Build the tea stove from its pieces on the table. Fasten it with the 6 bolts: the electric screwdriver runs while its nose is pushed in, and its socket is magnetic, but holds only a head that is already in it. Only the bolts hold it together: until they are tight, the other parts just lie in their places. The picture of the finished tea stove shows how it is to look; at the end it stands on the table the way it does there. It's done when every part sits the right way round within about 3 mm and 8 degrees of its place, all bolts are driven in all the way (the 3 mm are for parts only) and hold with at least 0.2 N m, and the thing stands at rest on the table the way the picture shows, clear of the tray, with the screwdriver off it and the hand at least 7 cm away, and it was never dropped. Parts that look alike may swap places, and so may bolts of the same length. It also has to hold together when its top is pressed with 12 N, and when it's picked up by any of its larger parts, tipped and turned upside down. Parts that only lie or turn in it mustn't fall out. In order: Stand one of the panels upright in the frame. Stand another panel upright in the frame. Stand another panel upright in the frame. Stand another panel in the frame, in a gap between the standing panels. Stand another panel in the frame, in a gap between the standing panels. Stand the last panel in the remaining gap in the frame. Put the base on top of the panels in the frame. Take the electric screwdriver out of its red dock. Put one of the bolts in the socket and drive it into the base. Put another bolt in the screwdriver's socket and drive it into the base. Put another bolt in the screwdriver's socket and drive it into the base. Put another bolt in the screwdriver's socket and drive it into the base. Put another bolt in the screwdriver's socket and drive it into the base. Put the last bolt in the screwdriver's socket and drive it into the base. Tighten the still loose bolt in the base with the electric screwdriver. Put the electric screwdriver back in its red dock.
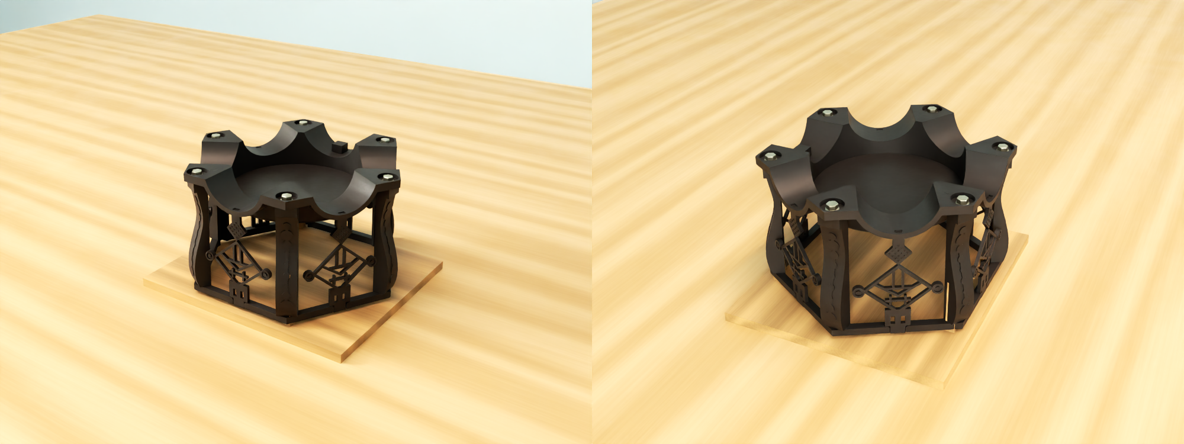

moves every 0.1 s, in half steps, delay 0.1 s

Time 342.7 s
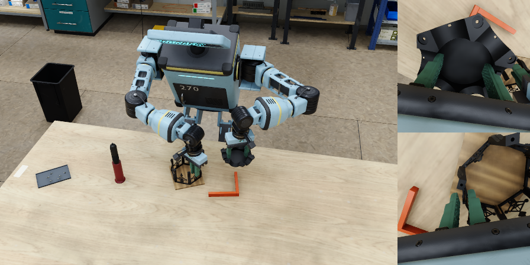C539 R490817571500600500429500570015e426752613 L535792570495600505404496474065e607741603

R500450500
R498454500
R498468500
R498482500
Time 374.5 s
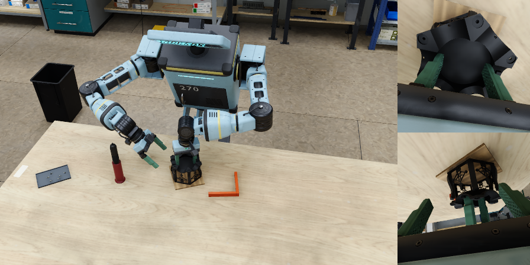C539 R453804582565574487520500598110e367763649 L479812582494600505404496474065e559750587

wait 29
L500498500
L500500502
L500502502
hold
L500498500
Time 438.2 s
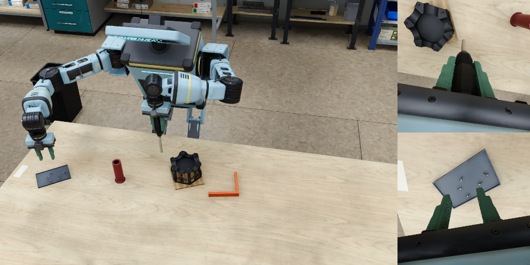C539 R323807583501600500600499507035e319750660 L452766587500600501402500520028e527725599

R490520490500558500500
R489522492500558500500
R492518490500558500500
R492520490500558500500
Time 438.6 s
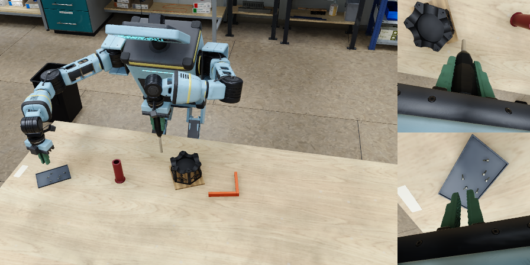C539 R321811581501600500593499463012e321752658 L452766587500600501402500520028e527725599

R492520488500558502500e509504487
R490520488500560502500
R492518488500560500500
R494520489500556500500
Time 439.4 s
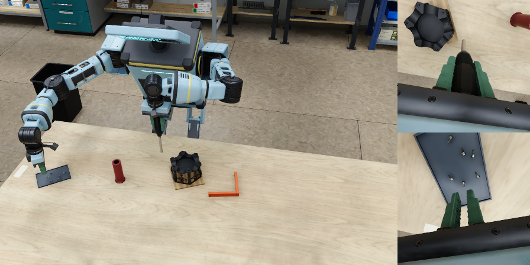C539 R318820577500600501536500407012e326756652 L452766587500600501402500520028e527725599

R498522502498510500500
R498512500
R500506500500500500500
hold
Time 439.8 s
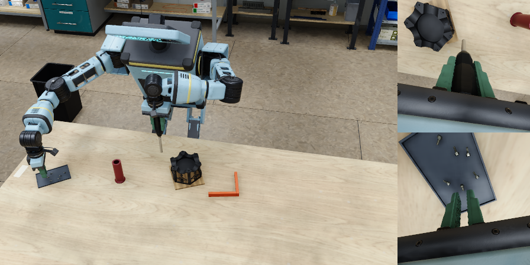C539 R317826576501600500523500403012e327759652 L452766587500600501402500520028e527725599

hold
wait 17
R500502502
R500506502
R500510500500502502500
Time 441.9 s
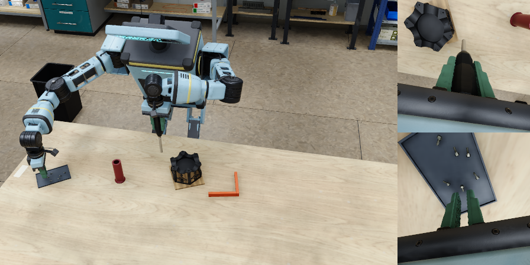C539 R317826577501600500523500403012e327759652 L452766587500600501402500520028e527725599

R500512498
R500514500
R500514500
R500510498
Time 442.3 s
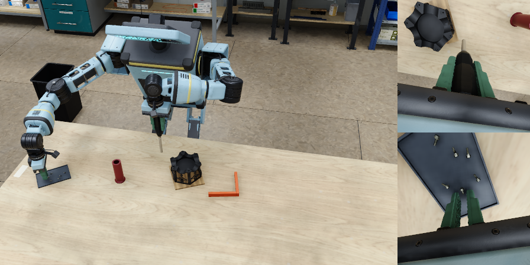C539 R317829577500600500522500402012e327760652 L453766587500600501402500520028e527725599

R498506500
Re498494498
hold
hold
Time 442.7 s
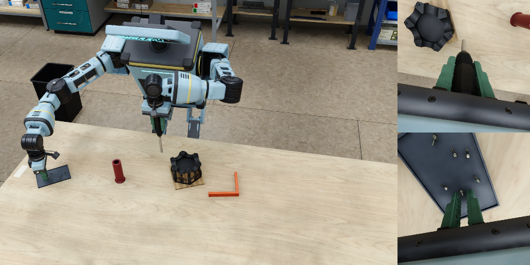C539 R317830576500600500522500402012e328760651 L453766587500600501402500520028e527725599

R500502500500500500488
hold
hold
hold
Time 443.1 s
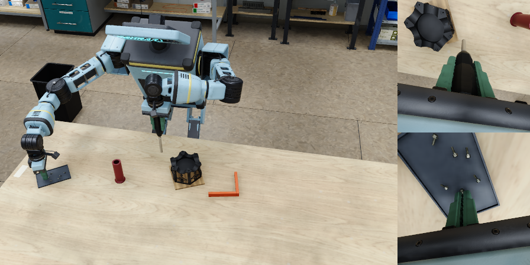C539 R317830576500600500522500402002e328760651 L453766587500600501402500520028e527725599

hold
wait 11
R500498500 L496498501
R500492500 L487498503
R510482502499502496500 L472498507
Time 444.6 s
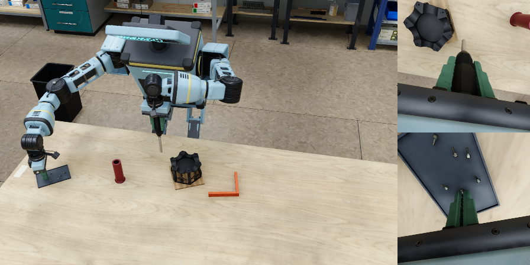C539 R317830576500600500522500402002e328760651 L452766587500600501402500520028e527725599

R526476503498504489500 L455498509
R549474508495508483500 L438500514
R574478515493514474500 L425504517
R590482520490516467500 L425504517
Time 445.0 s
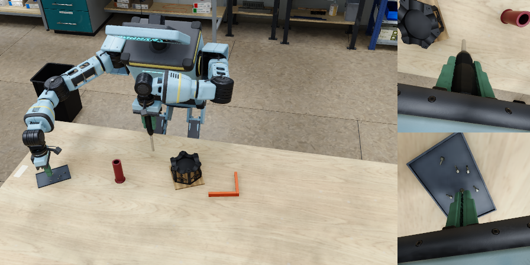C539 R326825577509600497517495402002e325759654 L441766589500600501402500520028e518725598

R604486519489518463500e473508543 L432500515
R609490516489518463500 L447500512
R609490516491518463500 L466502507
R607490514492518462500 L483502505
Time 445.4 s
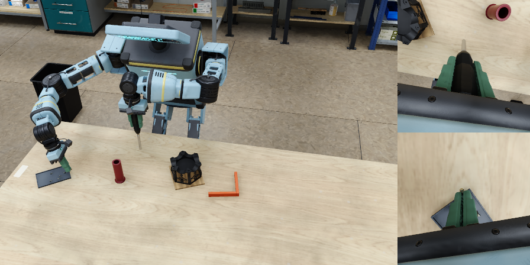C539 R348822581533593486501485401002e319761664 L427767593501600501402500521028e504724599

R607490514490518461500
R607490514490518461500e490520529 L498498500
R607486514492516462500
R605486515496514460500
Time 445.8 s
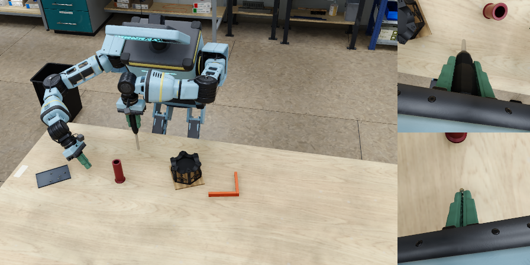C539 R371819584555580474483480403002e317766670 L426767593500600501402500520028e502724599

R605486515496512458500
R605488517499512457500
R604486519498512459500
R606486520498510459500e516538503
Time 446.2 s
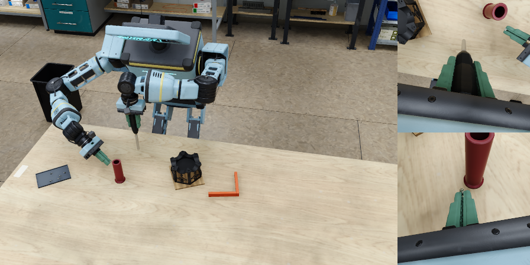C539 R394816587573559466468486406002e318772673 L426767593500600501402500520028e501724599

R607484518498510459500
R599484516498510461500
R587486516497510463500
R567488512498508471500
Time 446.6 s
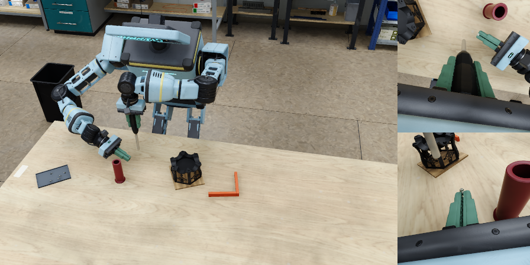C539 R417813591585534460458495409002e322782674 L426767593500600501402500520028e502724599

R545492507500506482500
R525494505500502490500
hold
R502500500
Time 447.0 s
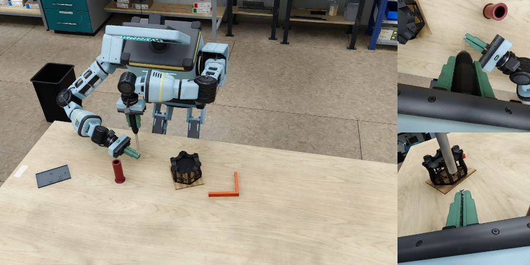C539 R426811592587523456455500411002e327789674 L426767593500600501402500520028e502724599

hold
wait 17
L500502500
L498508500
L496514497
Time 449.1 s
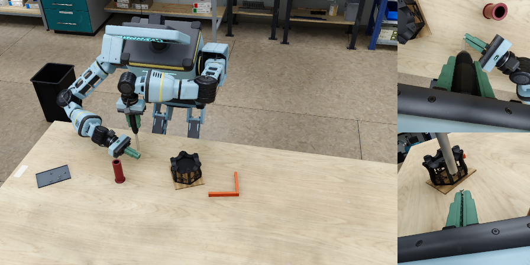C539 R426811592587523457455500411002e327790674 L426767593500600501402500520028e502725599

L496520497
L496524497
L498522500
L498518500
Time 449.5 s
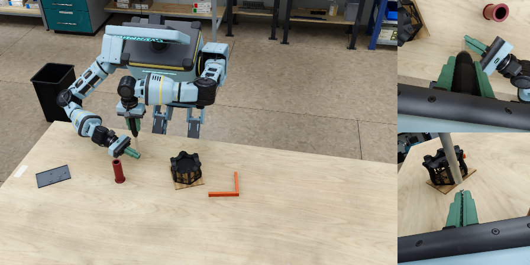C539 R426811592587523457455500411002e327790674 L425772592500600501402500520028e501727599

L500512498
L500508498
L500506500
R500496500 L498504500500474500500
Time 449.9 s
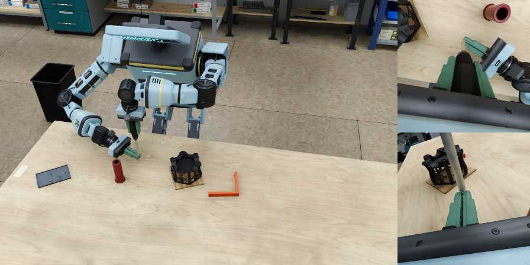C539 R426812592587524457455500411002e327790674 L425775592500600501402500520028e501729598

L498502498500428500500
R500494500 L501502496500396500500
L503502496498386500500e505484503
L502502498498410500500
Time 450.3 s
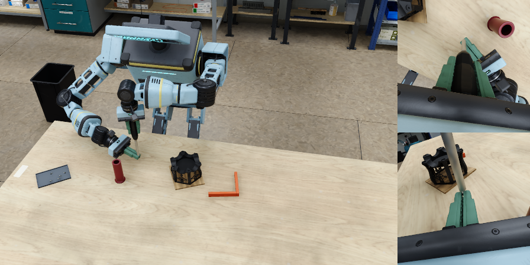C539 R425812592587524457455500411002e327789674 L425775592500600502403501475028e501728598

L502504502498456500500
L501502504498514500500
L499504504500570500500
L499504504500604500500
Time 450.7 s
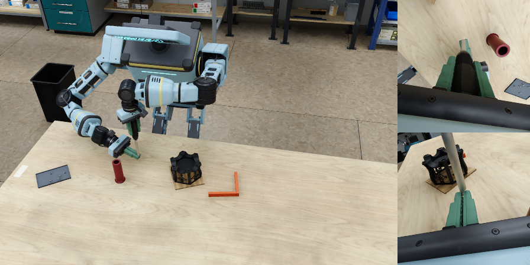C539 R426812592587524457455500411002e327789674 L425775592500600501417500444028e502726599

L498504502500616500500
L498504500500616500500e496510499
L500504498500616500500
L503504496500616500500
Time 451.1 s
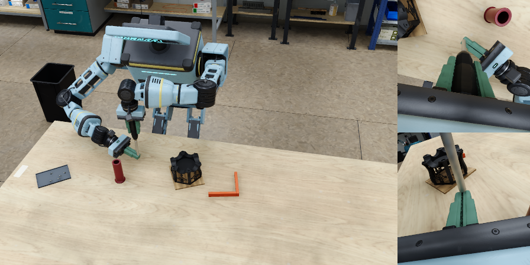C539 R425812592587524456455500411002e327789674 L425775592500600501403500523028e501729598

L505502497500616500500
L504502499498590500500
L502504502498544498500
L499504504500486498500
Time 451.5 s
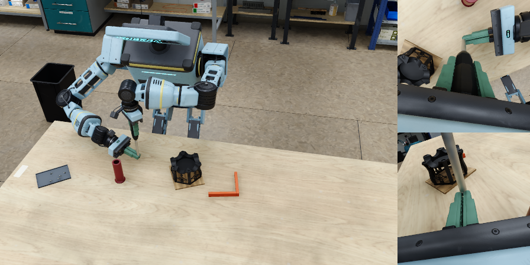C539 R425811592587524457455500411002e327789674 L425775591499600501448499585028e501731598

L498504502500430500500e500490502
L498502502500396500500
L500502502500386500500
L500504502500412500500
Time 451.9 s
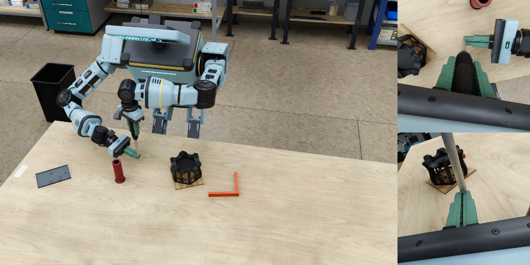C539 R425811592587524457455500411001e327789674 L425775592500600501418500557028e501729598

L500502500500456500500
hold
hold
hold
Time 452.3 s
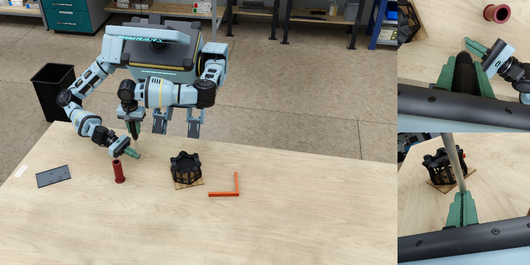C539 R425811592587524457455500411002e327789674 L425775592500600501402500520028e501729598

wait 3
L500500500
L500496500
L502486502
L501478504
L502472502
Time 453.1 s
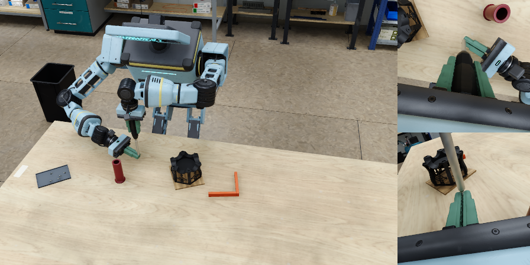C539 R426811592587523456455500411002e327789674 L425773592501600501402500520028e501728598

L500470500
L500476498
L500484498
hold
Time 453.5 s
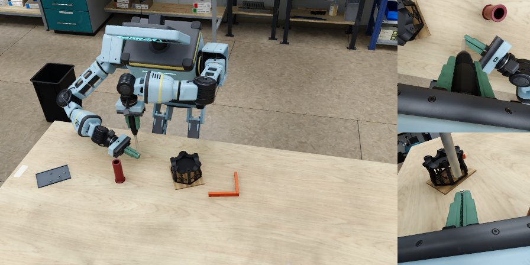C539 R425811592587523456455500411002e327790674 L425768592500600501402500520028e501725599

hold
L500498500
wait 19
L500500500
L500504500
L500512502
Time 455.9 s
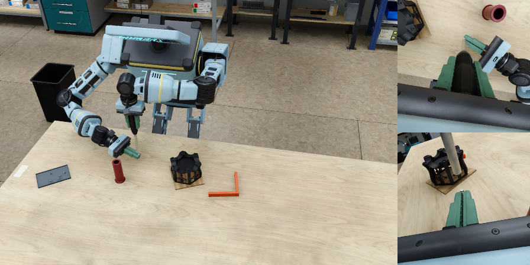C539 R425811592587523457455500411002e327790674 L425768592500600501402500520028e501725599

L498520502
L498524502
L499524504
L500520502
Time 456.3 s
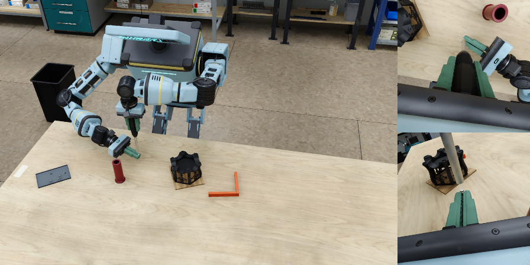C539 R425811592587523457455500411002e327790674 L425772592500600501402500521028e501727599

L500514502
L500508502
L500506502
L502506500502486500500
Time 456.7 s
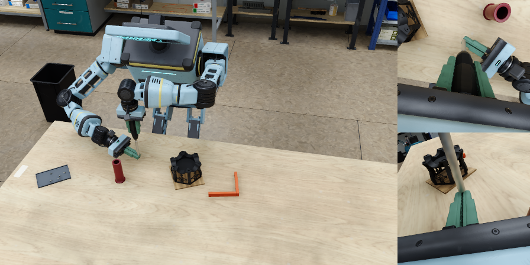C539 R425812592587524457455500411002e327790674 L425775593500600500402500520028e501729598

L500504498502442502500e504492501
L501504496500402500500
L500504498500386500500
L502504500500398500500
